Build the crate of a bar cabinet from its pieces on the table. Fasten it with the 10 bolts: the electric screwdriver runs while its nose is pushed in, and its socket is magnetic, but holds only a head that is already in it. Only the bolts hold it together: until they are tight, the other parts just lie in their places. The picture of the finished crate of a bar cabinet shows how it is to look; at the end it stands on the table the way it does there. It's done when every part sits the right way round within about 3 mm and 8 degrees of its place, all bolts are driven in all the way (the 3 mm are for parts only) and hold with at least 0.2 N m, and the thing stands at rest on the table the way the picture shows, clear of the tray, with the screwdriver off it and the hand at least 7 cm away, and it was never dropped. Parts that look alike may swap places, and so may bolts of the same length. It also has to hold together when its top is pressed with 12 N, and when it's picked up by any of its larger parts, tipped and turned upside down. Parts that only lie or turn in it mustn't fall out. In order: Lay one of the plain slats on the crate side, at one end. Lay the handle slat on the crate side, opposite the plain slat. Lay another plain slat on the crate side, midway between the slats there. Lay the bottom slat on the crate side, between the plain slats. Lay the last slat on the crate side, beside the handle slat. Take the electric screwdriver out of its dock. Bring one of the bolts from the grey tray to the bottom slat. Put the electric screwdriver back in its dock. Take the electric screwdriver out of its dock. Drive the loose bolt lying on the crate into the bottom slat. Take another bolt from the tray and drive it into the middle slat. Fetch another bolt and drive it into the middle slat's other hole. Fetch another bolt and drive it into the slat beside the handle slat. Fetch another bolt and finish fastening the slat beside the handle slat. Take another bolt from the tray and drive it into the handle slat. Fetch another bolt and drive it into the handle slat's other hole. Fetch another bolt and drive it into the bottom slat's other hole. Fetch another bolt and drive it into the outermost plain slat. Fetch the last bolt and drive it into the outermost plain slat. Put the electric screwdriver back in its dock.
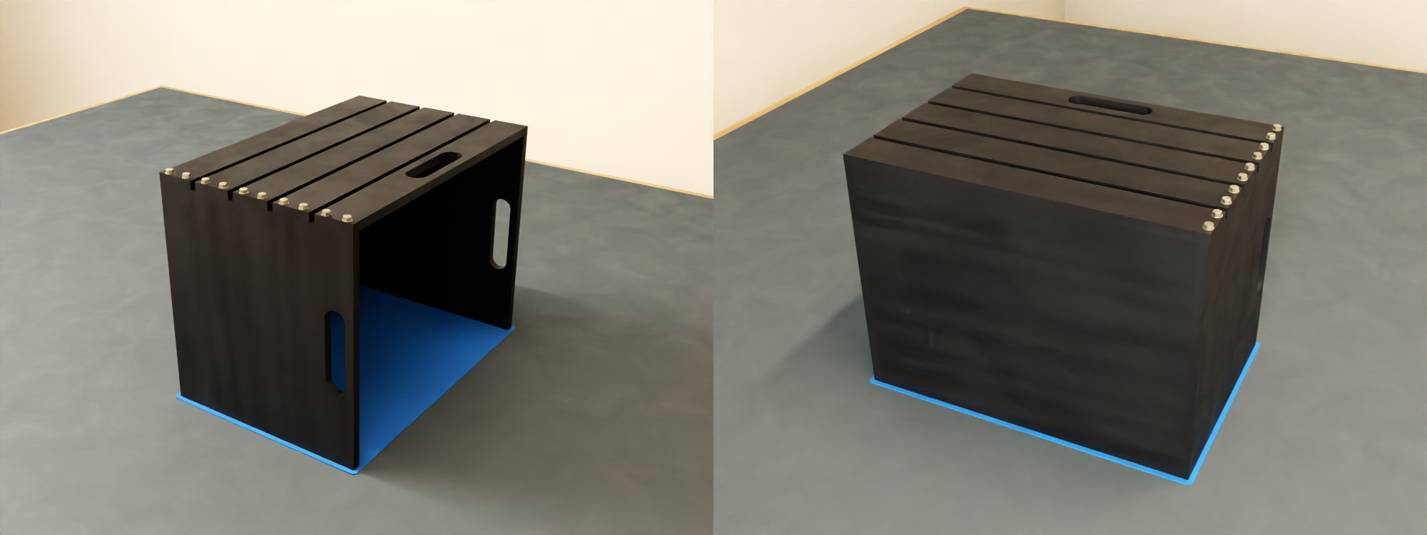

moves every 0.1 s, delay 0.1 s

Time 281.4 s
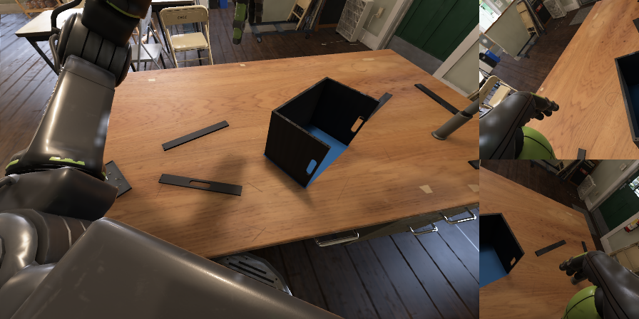C553 R604533318500600500534500594096t515488623i521606624m504606625r487607622l472604602e625539252 L505533359500600500465500406096t515512623i521394624m504394625r487393622l472396602e439536335

R499499499 L499499499
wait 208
Li499500500m500508500r500503501
Li497500500m500530494r500525500l501510505
Li495500500m501553474r501555484l504540505
Li495500500m502550454r502558458l507562483
Lm502529458r502537447l506551456
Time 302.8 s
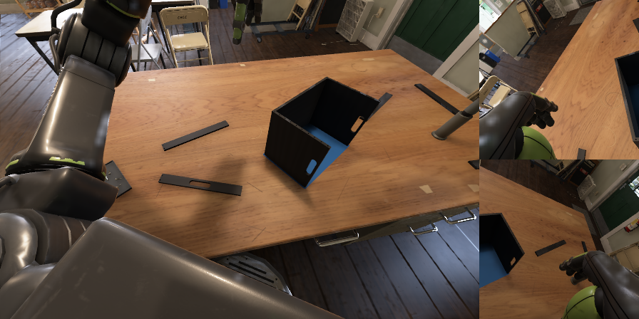C553 R604533318500600500534500594096t515488623i521606624m504606625r487607622l472604602e625539252 L505533359500600500465500406086t515512623i518395624m504428617r488423620l473411609e439536335

Ll503523457
Ll500502474
Lm500500498r500500496l500500494
Lm500500499l501500498
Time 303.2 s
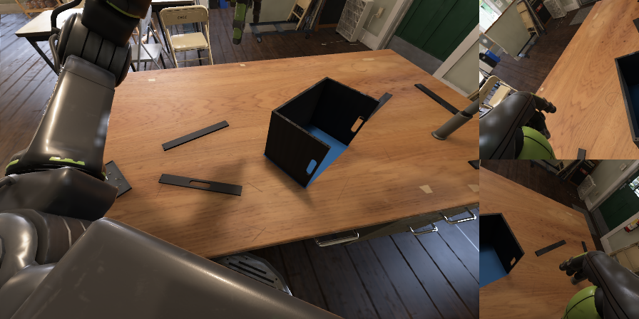C553 R604533318500600500534500594096t515488623i521606624m504606625r487607622l472604602e625539252 L504533359500600500465500406072t515512623i515395624m506456576r490460568l479462563e439536335

Ll501500498
Rm500498500 Ll500499498
Ri498500500m500481499r500489501l500498501
Ri496500500m500456485r500458494l502476507
Ri495500500m502445462r502437467l506446496
Rm502460457r503450448l507439468
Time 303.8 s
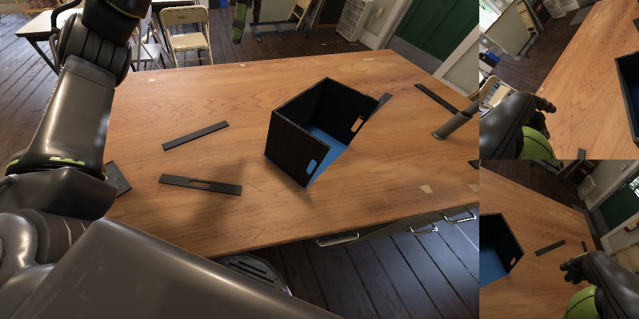C553 R604533318500600500534500594096t515488623i520606624m504593625r487599622l472602603e625539252 L505533359500600500465500406072t515512623i515395624m506456575r490460566l478461560e439536335

Ri498500500m502483470l505462455
Rm501496487l501489465
Rm500499494l500500486
Rm500500495r500501495l501500495
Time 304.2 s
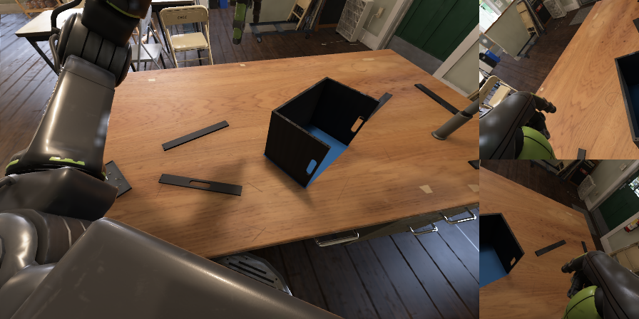C553 R604533318500600500534500594071t515488623i516605624m506544579r490539571l479538566e625539252 L505533359500600500465500406072t515512623i515395624m506456575r490460566l478461560e439536335

Rl501501497
Rt500504501i500496501 Lt500496501i500508501
Rt500512501i500489501 Lt500488501i500517498
Rt500512501i500487501 Lt500488501i500516496
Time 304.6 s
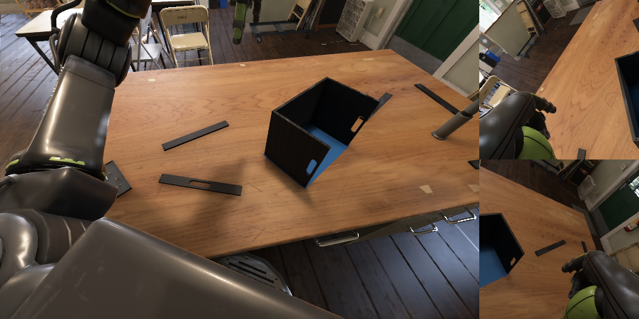C553 R604533318500600500534500594070t515489623i515604624m506544574r490540567l479539560e625539252 L505533359500600500465500406070t515511623i515397624m506456575r490460566l478461560e439536335

Rt500511499i500487495 Lt500489499i500515486
Rt500510493i500487487 Lt500490493i501512485
Rt500512486i500487483 Lt500488486i500504493
Rt501511484i500497492 Lt501489484i501502496
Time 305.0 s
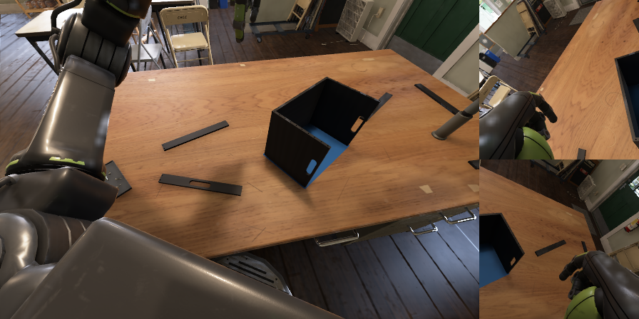C553 R604533318500600500534500594048t515503624i516587622m506544574r490540566l479539560e625539252 L505533359500600500465500406045t515497624i515418615m506456575r490460566l478461560e439536335

Rt500505491i500497495 Lt500494495i500501499
Rt499502498i500499500 Lt500493502i502510495m500500498r500500498l501500498
Rt500505500i501494498m500500498r500500498l500500498 Lt500488502i502514494m500500497r500500497l501500497
Rt500510498i501491497m500500497r500500497l500500497 Lt500487497i502512496m500500497
